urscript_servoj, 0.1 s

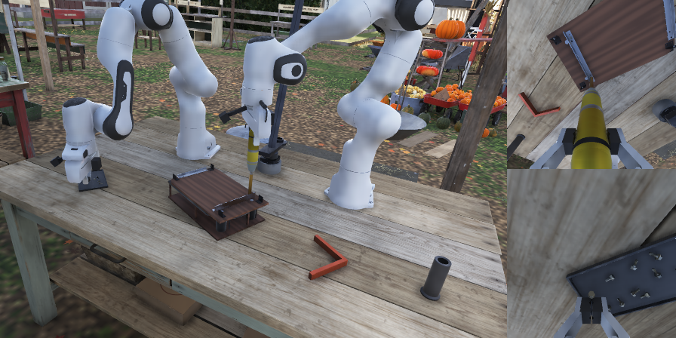R joints -19 25 4 138 -4 17 -131, 534 -474 35, 0 1 -100, -86 -51 -1, 2. L joints 40 -19 0 147 0 52 -8, 375 93 281, 0 1 -100, -75 -66 0, 34. Camera 1263 511 648, -82 -38 -43, -45 89 8
servoj([-0.3244, 0.4384, 0.0737, 2.4070, -0.0741, 0.2998, -2.2925]) # right
rq_move(250) # right
servoj([0.7054, -0.3379, -0.0024, 2.5711, -0.0015, 0.9152, -0.1428]) # left
rq_move(147) # left

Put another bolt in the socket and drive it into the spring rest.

servoj([-0.3985, 0.3791, 0.1497, 2.4137, 0.0668, 0.3774, -2.2521]) # right
rq_move(255) # right
servoj([0.7034, -0.3338, -0.0016, 2.5825, -0.0045, 0.8957, -0.1398]) # left
rq_move(255) # left
